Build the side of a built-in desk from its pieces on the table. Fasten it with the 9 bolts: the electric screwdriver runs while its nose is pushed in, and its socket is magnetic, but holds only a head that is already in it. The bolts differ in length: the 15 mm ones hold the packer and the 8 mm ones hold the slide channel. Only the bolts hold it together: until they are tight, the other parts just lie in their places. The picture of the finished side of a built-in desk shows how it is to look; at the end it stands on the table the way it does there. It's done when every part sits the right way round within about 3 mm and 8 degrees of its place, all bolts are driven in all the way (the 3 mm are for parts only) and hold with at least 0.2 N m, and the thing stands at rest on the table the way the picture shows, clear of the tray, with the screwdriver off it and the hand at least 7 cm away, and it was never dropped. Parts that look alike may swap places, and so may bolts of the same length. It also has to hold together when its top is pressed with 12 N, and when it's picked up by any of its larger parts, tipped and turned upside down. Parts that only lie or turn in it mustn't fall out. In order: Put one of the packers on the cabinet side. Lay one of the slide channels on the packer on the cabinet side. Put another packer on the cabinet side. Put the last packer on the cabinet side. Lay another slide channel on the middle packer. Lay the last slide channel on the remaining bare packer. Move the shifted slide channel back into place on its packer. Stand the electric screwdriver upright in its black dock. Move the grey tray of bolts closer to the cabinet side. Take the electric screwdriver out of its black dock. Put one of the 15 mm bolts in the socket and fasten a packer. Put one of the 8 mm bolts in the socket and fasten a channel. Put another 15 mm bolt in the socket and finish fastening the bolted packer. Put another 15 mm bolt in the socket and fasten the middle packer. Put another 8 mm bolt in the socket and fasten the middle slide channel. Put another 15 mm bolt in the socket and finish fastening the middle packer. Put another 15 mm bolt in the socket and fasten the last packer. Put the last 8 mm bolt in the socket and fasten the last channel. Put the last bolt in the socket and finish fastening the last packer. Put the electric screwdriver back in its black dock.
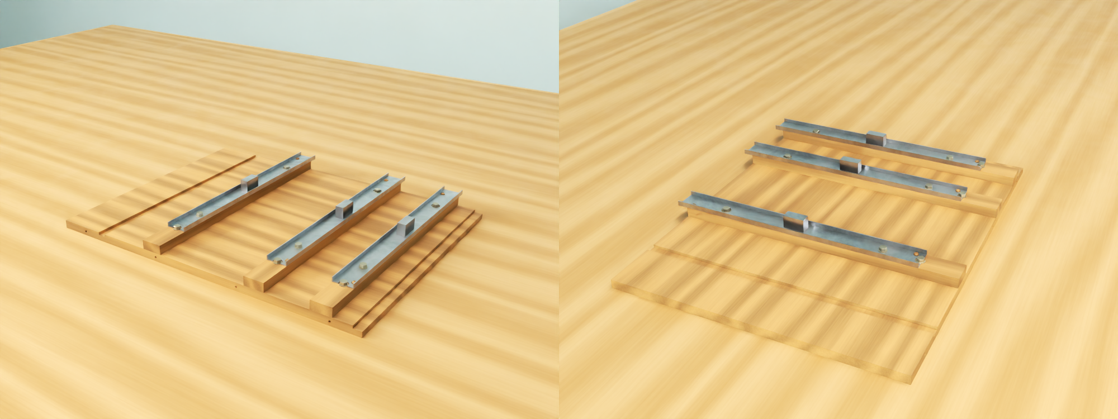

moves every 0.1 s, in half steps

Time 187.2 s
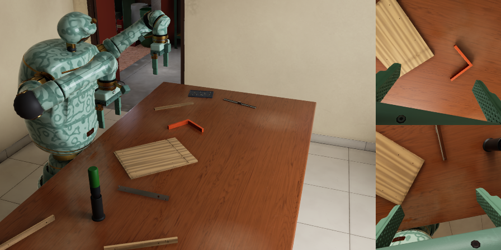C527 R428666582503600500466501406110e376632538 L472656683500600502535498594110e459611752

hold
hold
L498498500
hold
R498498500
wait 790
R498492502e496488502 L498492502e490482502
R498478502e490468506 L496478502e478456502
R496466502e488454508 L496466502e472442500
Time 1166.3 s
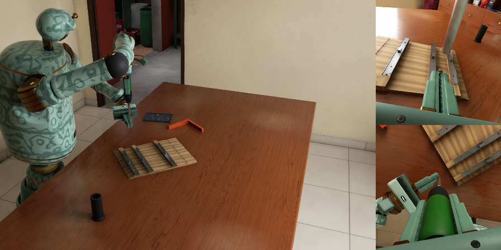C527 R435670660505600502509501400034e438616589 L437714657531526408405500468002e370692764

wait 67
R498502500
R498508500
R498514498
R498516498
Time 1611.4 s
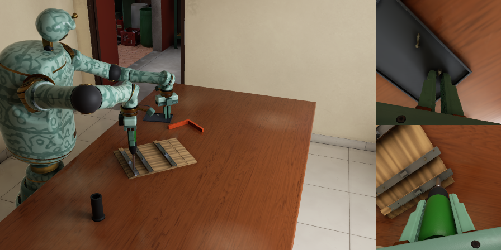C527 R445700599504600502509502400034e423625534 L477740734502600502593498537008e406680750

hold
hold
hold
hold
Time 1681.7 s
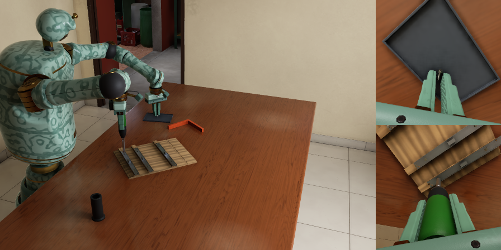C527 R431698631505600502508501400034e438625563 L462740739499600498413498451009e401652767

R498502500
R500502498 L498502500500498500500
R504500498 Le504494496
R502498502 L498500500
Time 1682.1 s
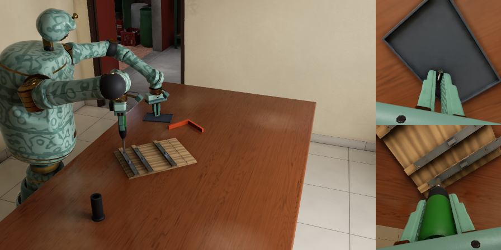C527 R431699631504600502509501400034e438626562 L462740739499600498414498449009e402650766

R500498504 L498500498
R496498504
R494498502
R494498498
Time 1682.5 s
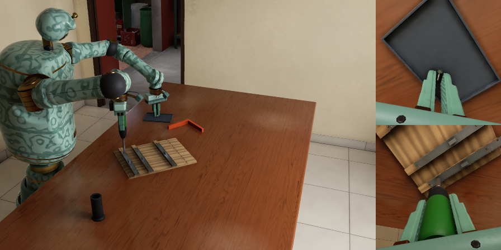C527 R431700631505600501508501400034e438625564 L462740739499600498414498449009e402650766

R496498496
R498498494
R502498494
R504498498
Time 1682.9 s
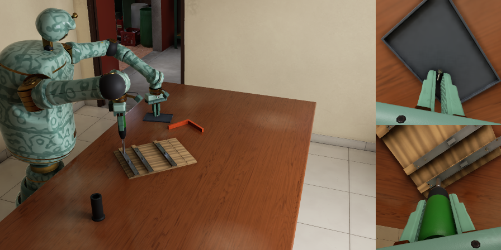C527 R431700630505600502509502400034e438626562 L462740739499600498414498449009e402650766

R506498502
R504498506
R498498506
R494498504
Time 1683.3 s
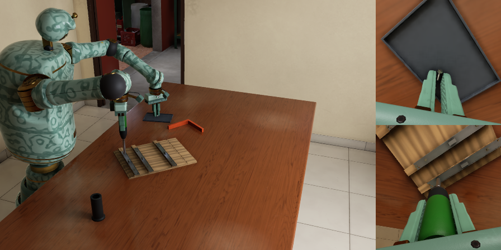C527 R431700631504600501509501400034e438626563 L462740739499600498414498449009e402650766

R492498502
R496498500
R500500498
R502500498
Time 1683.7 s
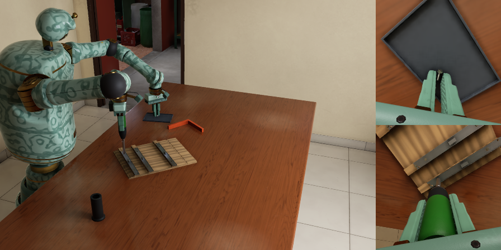C527 R431700631505600501509500400034e438625564 L462740739499600498414498449009e402650766

R500500498
hold
hold
hold
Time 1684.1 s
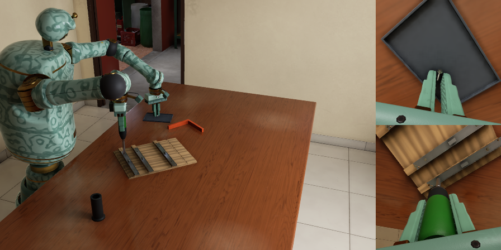C527 R431700631504600501509501400034e438626563 L462740739499600498414498449009e402650766

hold
hold
hold
hold
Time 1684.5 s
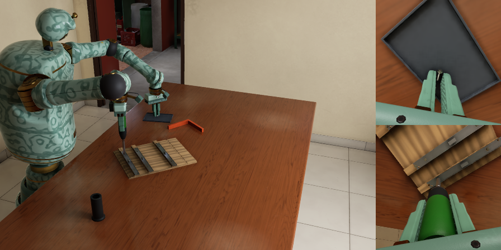C527 R431700631504600501509501400034e438626563 L462740739499600498414498449009e402650766

hold
hold
hold
hold
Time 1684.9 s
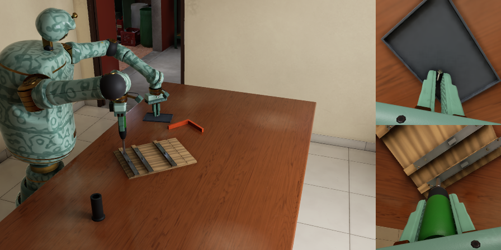C527 R431700631504600501509501400034e438626563 L462740739499600498414498449009e402650766

hold
hold
hold
hold
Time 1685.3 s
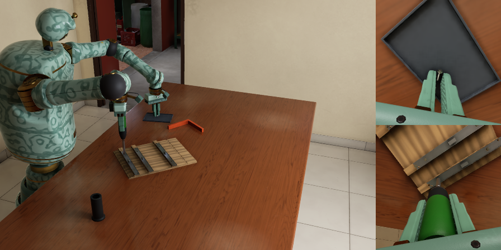C527 R431700631504600501509501400034e438626563 L462740739499600498414498449009e402650766

hold
hold
hold
hold
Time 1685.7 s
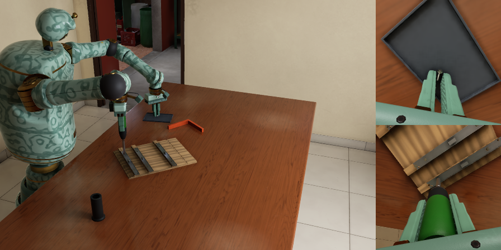C527 R431700631504600501509501400034e438626563 L462740739499600498414498449009e402650766

hold
hold
hold
hold
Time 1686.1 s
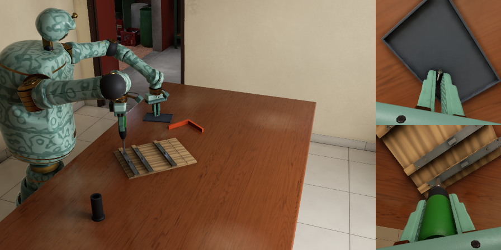C527 R431700631504600501509501400034e438626563 L462740739499600498414498449009e402650766

hold
hold
hold
hold
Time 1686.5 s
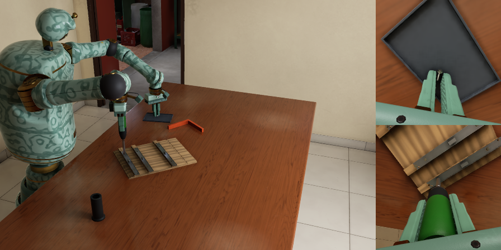C527 R431700631504600501509501400034e438626563 L462740739499600498414498449009e402650766

hold
hold
hold
hold
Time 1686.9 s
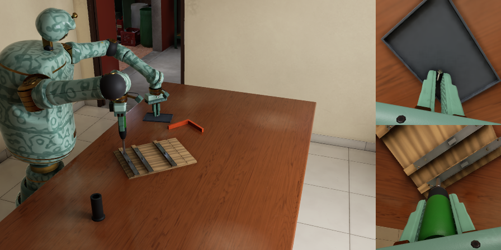C527 R431700631504600501509501400034e438626563 L462740739499600498414498449009e402650766

hold
hold
hold
hold
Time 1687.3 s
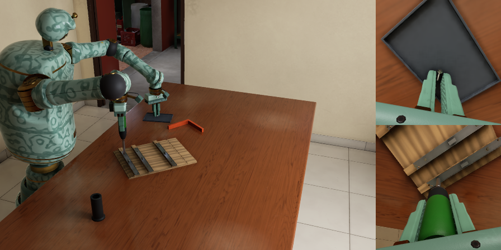C527 R431700631504600501509501400034e438626563 L462740739499600498414498449009e402650766

hold
hold
hold
hold
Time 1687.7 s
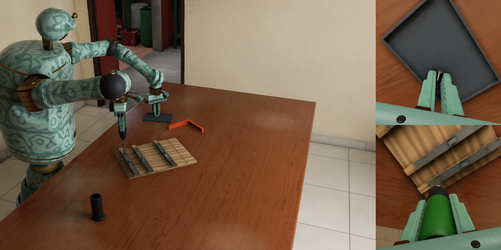C527 R431700631504600501509501400034e438626563 L462740739499600498414498449009e402650766

hold
hold
hold
hold
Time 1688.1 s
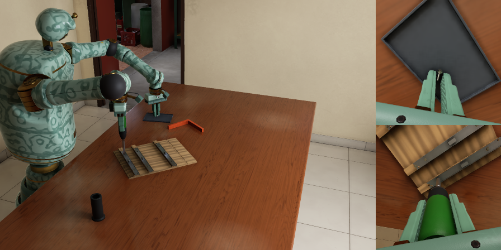C527 R431700631504600501509501400034e438626563 L462740739499600498414498449009e402650766

hold
hold
hold
hold
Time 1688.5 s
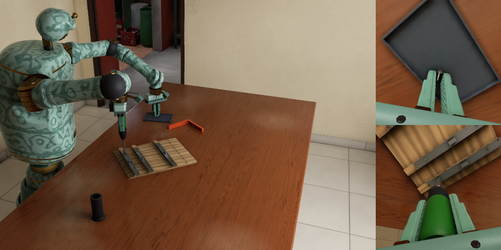C527 R431700631504600501509501400034e438626563 L462740739499600498414498449009e402650766

hold
hold
hold
hold
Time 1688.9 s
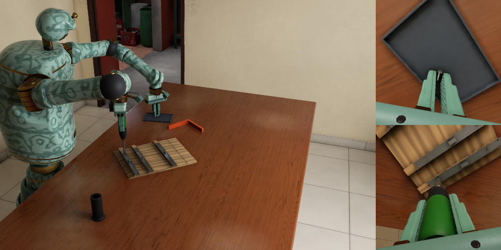C527 R431700631504600501509501400034e438626563 L462740739499600498414498449009e402650766

R500500500
R500502500
R500504500
hold
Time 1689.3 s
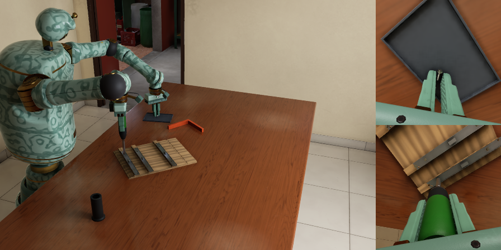C527 R431700631504600501509501400034e438626563 L462740739499600498414498449009e402650766

R500504500
hold
R500504500
hold
